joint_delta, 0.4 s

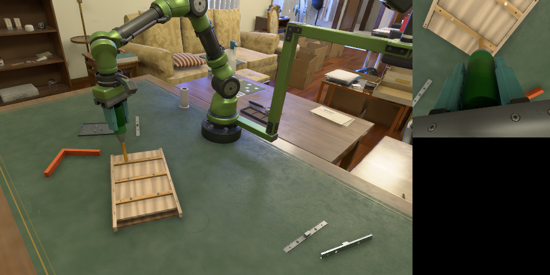R joints 20 23 21 90 -32 84 48, 429 -29 944, -5 1 -100, 94 34 -4, 38. Camera 721 629 1331, -60 -60 -53, -73 69 5

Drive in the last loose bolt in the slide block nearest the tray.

R503487501529513465514462
